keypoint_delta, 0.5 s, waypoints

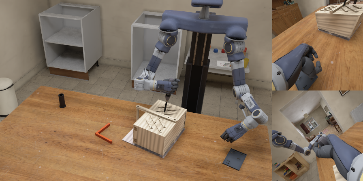R 271 886 1492, 86 15 49, 51 -21 -83, 0, tips 35 64 103, 20 38 67, 5 37 67, -9 33 63, -22 31 61. L 548 1143 1304, -21 91 37, 87 0 49, 4, tips 18 -33 106, 18 -60 108, 7 -44 74, -10 -40 66, -21 -39 59. Base. Camera 1230, 1 53 85, 100 -2 0

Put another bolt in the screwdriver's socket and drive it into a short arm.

R478504472503460501502462500t499500500i501507492m500507493r499510491l500510486 L500500500496500498504500502t500500501i500500500m500500500r500500499l500500500 B500500500
